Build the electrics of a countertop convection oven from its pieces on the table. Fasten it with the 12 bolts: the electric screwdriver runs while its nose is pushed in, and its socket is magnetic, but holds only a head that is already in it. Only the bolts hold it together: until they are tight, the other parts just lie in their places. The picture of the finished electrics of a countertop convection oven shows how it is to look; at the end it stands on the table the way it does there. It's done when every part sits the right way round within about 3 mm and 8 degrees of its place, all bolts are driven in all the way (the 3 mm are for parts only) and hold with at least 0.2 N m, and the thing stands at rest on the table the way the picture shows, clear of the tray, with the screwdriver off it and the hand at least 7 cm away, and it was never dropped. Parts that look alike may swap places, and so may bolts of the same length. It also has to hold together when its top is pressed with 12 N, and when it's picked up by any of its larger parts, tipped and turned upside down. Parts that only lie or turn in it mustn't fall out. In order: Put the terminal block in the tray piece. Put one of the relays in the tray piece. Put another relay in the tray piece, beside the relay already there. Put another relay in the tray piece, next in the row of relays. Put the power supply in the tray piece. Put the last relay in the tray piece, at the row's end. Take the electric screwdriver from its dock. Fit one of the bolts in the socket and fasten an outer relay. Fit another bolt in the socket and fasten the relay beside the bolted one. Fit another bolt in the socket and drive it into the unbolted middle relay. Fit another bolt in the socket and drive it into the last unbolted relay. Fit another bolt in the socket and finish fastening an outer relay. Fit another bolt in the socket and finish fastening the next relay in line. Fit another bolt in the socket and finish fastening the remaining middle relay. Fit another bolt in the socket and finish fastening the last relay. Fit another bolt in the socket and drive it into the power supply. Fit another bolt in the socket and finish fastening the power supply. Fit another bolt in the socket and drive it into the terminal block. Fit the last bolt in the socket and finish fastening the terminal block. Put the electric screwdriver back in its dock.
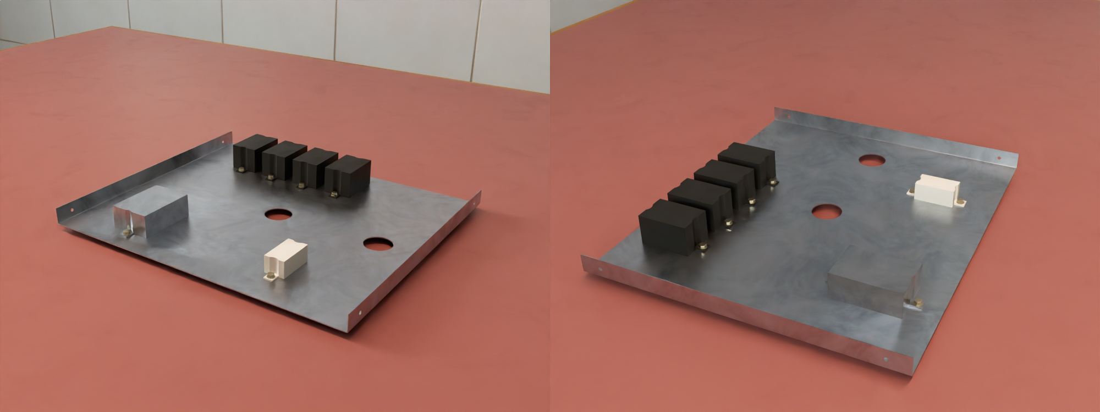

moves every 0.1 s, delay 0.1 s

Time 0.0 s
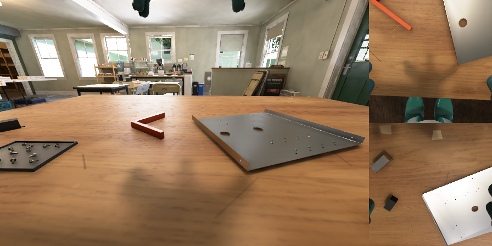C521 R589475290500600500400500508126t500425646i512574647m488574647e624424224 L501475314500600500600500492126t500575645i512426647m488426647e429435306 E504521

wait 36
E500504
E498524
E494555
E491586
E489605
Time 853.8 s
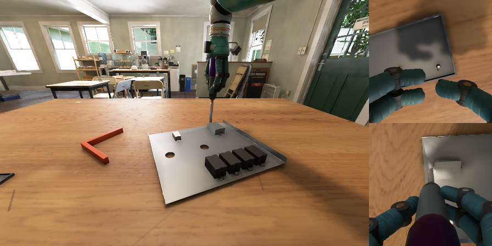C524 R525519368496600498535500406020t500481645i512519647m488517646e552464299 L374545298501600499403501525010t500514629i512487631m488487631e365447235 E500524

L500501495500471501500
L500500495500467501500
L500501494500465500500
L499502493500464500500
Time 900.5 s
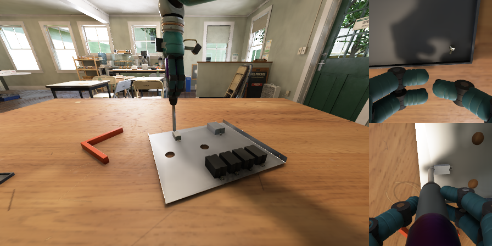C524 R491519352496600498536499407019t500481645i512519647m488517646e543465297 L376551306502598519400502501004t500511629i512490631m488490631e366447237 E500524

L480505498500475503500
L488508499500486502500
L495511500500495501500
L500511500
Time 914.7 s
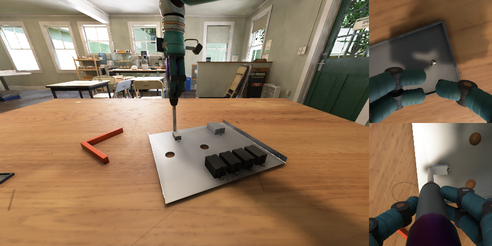C524 R491519351496600498535500406019t500481645i512519647m488516646e546466298 L374550295500600499405500532009t500514629i512488630m488488631e365448235 E500524

R500502499 L499517498500503500500
R500503499 L499512500
L500508500
R500504500 L501505500
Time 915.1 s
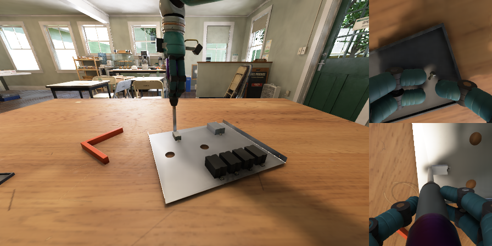C524 R491519351496600498535500407019t500481645i512519647m488516646e546466298 L374557295500600499406500535009t500514629i512488630m488488631e365450238 E500524

R499504500 L500504499
R500504500 L500503500
R500504500
L500501501
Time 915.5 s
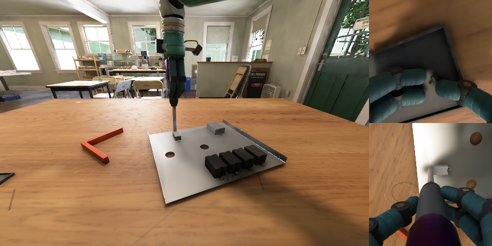C524 R491520351496600498535500407019t500481645i512519647m488516646e545466298 L374559294500600499406500535009t500514629i512488630m488488631e365450240 E500524

hold
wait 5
Lt500495500i500505500m500505500
hold
Li500505500m500505500
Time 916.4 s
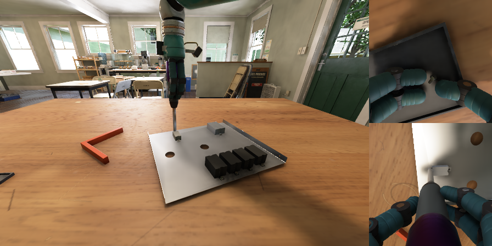C524 R491521351496600498536500407019t500481645i512519647m488516646e545467298 L374559295500600499406500535007t500513629i512489631m488489631e365450240 E500524

Lt500496500i500505500m500505500
hold
Lt500501500i500500499m500500499
Lt500501500i500501500m500501500
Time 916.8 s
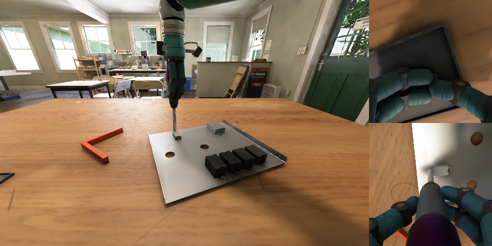C524 R491521351496600498536500407019t500481645i512519647m488516646e545467298 L374559295500600499406500535000t500507629i512494631m488495631e366450240 E500524

Lt500500499
Lt500499500i500501500
hold
hold
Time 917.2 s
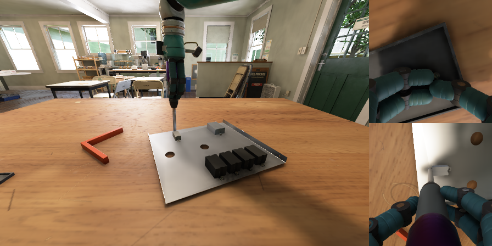C524 R491521351496600498536500407019t500481645i512519647m488516646e545467298 L374559295500600499406500535000t500508629i512495631m488495631e366450240 E500524

hold
hold
hold
hold
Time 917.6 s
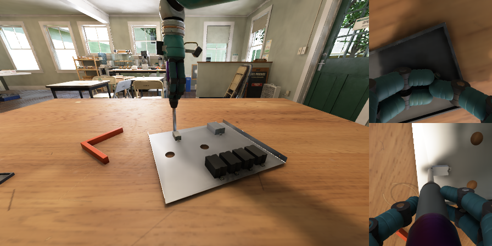C524 R491521351496600498536500407019t500481645i512519647m488516646e545467298 L374559295500600499406500535000t500507629i512495630m488495631e366450240 E500524

hold
hold
hold
hold
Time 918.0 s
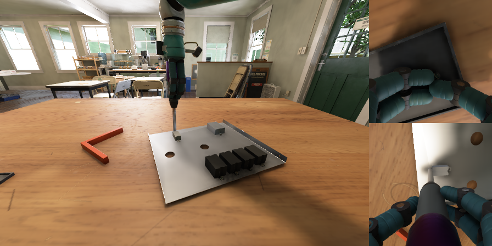C524 R491521351496600498536500407019t500481645i512519647m488516646e545467298 L374559295500600499406500535000t500507629i512495630m488495631e366450240 E500524

hold
Lt500498499i500502499m500502499
Lt500496498i500503498m500503498
L500499499t500495497i500504498m500504498
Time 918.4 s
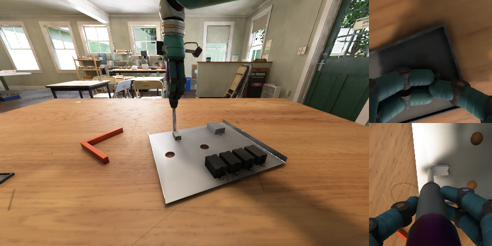C524 R491521351496600498536500407019t500481645i512519647m488516646e545467298 L374559295500600499406500535000t500507629i512495630m488496631e366450240 E500524

L500497499t500498499i500502499m500502499
L500495500
L500493500
L500491499
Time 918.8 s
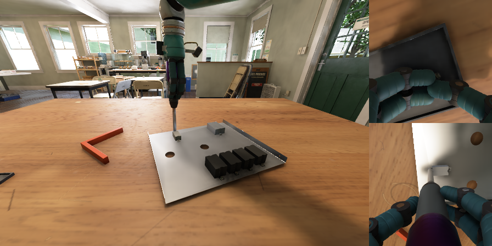C524 R491521351496600498536500407019t500481645i512519647m488516646e545467298 L374557294500600499406500535000t500506629i512496630m488497630e365450239 E500524

L499490500
L499492501
L500496500
hold
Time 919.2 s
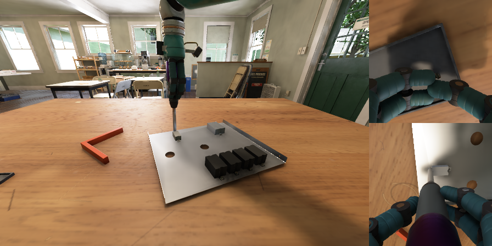C524 R491521351496600498536500407019t500481645i512519647m488516646e545467298 L374554294500600499406500535000t500506629i512496630m488497630e365449237 E500524

hold
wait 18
L500500500500501500500
L502499501500505500500
R500500500 L505498502500510500500
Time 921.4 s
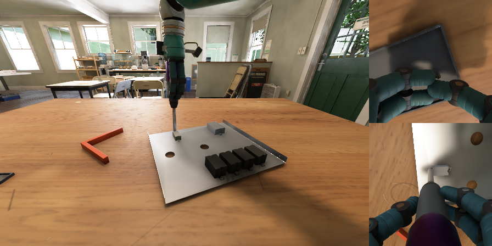C524 R491521351496600498536500407019t500481645i512519647m488516646e545467298 L374554294500600499407500537000t500506629i512496630m488497630e365449236 E500524

R500501500 L509497502500518500500
R500503500t500530484 L513496503500527500500
R500505501 L516495504500534499500
R500506502 L518494505500537499500e502497505
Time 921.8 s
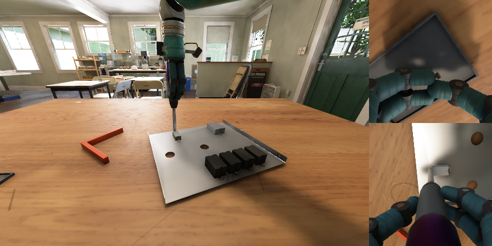C524 R491521351496600498536500407019t500481645i512519647m488516646e545467298 L379552296500600500423500564000t500506629i512496630m488497630e365449237 E500524

R499506502 L518495505500539500500
R499506502 L517495505500539500500
R499506501 L517496504500539500500
R499505500 L518495505501539500500
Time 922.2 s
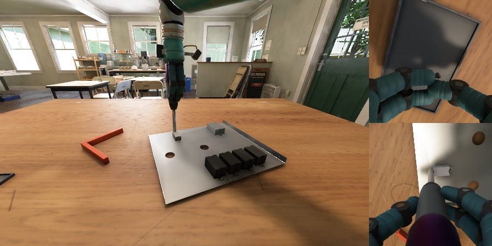C524 R491522352496600497536499407019t500482645i512519647m488517646e543468297 L386550298500600499471501596000t500506629i512496630m488497630e366449240 E500524

R499505499 L518495506501539500500
R500505499 L517495506502539501500
R501505499 L518495505504539501500e502496503
R502504499 L518495503505539500500
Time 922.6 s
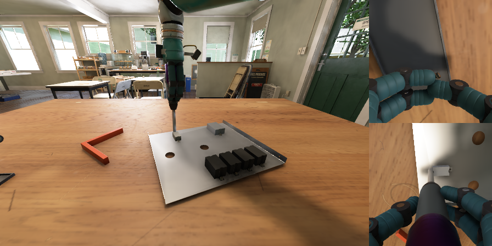C524 R491523351496600498536499407019t500482645i512519647m488516646e543468298 L394548300500600502530498595000t500506629i512496630m488497630e367449242 E500524

R503504499 L518494503506539500500
R503505500 L518495502506539500500
R502505501 L519495503507539498500
R501505502 L519495504508539496500
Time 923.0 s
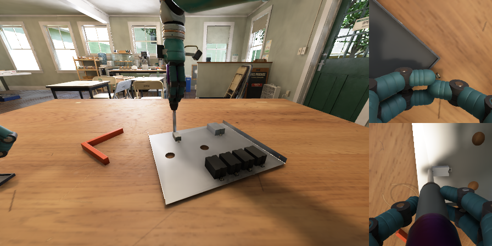C524 R491523351496600498536500407019t500481645i512519647m488516646e545468298 L402546301504599510578491562000t500506629i512496630m488497630e367448241 E500524

R500505502 L519495505508540495500
L518495506508540495500
R500505501 L517496506507537494500
R500506501 L517496506506535493500
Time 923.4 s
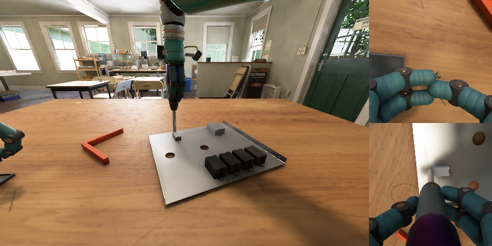C524 R491523351496600498536499407019t500482645i512519647m488517646e544468298 L410544303519597516598480506000t500506629i512496630m488497630e366448240 E500524

R501508500 L517496506505534492500e503500510
R501509500e505506501 L518497505504532491500
R501509500 L518497505503527491500e504502513
R501510500t500531483i500474488 L518499503502520491500
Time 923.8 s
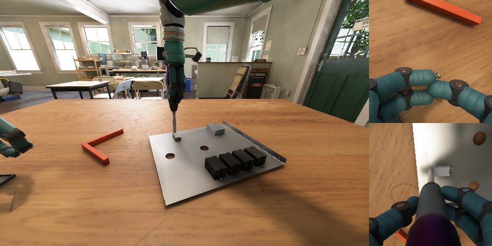C524 R491524351496600498536500407019t500482645i512519647m488516646e544468297 L419543305537592508586469459000t500506629i512496630m488497630e367449243 E500524

L518495507503512491500
L518500505502506491500
L517498506502502491500
L517498505501501491500
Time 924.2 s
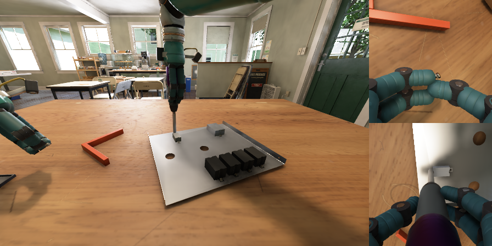C524 R491524351496600498536500407019t500482645i512519646m488516646e544469297 L427542307550586505574460445000t500506629i512496630m488497630e368451248 E500524

L517497505501500491500
L517498505501500491500
L517499505501500491500
L518500505501500490500
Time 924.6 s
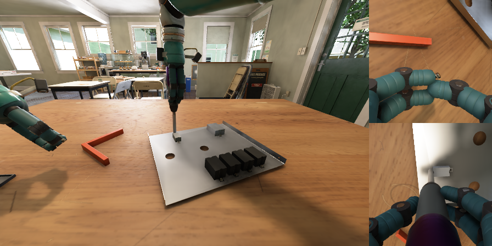C524 R491524351496600498536500407019t500482645i512519646m488516646e544469297 L435540309561579506567452444000t500506629i512496630m488497630e369454250 E500524

L517499505501500490500
Ri500474489 L516499505501500491500e502506507
L516499506501500491500
L518499506501500490500
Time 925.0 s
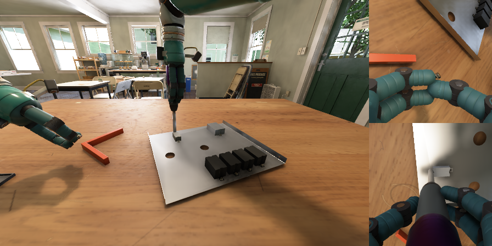C524 R491524351496600498536500407019t500482645i512519646m488517646e544468298 L442539311572569507560444443000t500506629i512496630m488497630e370457253 E500524

L518498506501500490500
R501509500 L518500504500500491500
L518500505501500491500
L519501506501499490500
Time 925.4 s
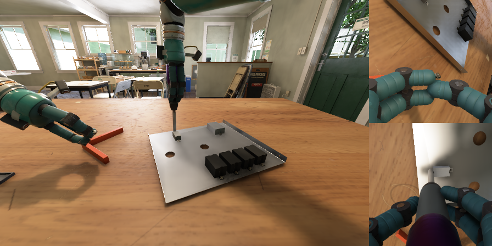C525 R490528352496600498537500407019t500482645i512519647m488517646e544473299 L450543313581558508552436443000t500506629i512496630m488497630e371466255 E500524

L519501507501499490500
L518502507501500491500
L518502506501500491500
L518501505501500491500t500498499i500502499m500502499
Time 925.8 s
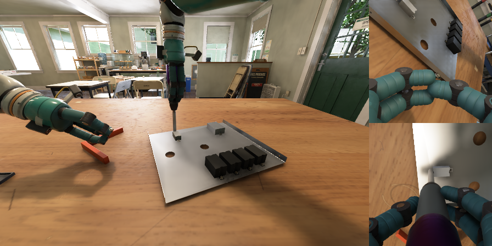C525 R490528352496600498537500407019t500482645i512519647m488517646e544473299 L458543316588546510543431442000t500506629i512496630m488497630e372474258 E500524

L516500504501500492500i500503499
L513500504500500493500t500497498m500503499
L510501503500500495500t500496497i500503498m500503498
L507501502500500497500
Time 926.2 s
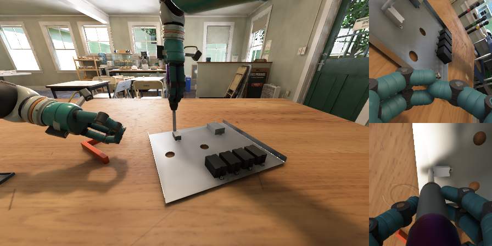C525 R490528352496600498537500407019t500482645i512519647m488517646e544473299 L465543318593536510535427442000t500506629i512497630m488497630e374481260 E500524

Lt500496498
hold
hold
L500500501
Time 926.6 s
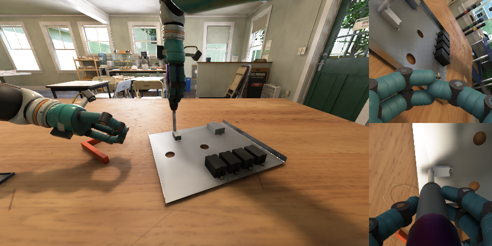C525 R490528352496600498537500407019t500482645i512519647m488517646e544473299 L466543318593534510533426442000t500505629i512497630m488497630e374483261 E500524

Li500503499
Lt500497498
Lm500502499
hold
hold
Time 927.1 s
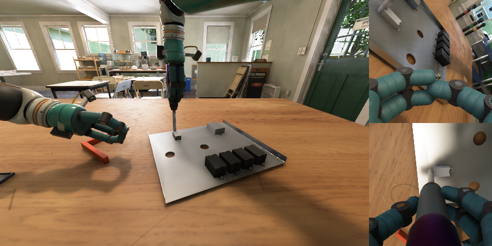C525 R490528352496600498537500407019t500482645i512519647m488517646e544473299 L466543318593534510533426442000t500505629i512497630m488497630e374483261 E500524

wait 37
R501508500
R500507500
R500504500
R500501500
R501496500
R501492500
